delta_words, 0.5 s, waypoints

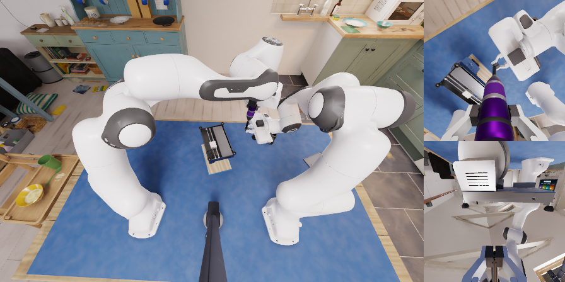R 203 678 531, -99 0 -14, 14 -1 -99, 3. L 193 500 529, 0 100 1, 89 0 -45, 37. Camera 901, 0 83 55, 100 0 0

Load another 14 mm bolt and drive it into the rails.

R right 8 away 2 tipaway 0 open 19 L left 4 up 10 away 1 tipaway 0 close 37
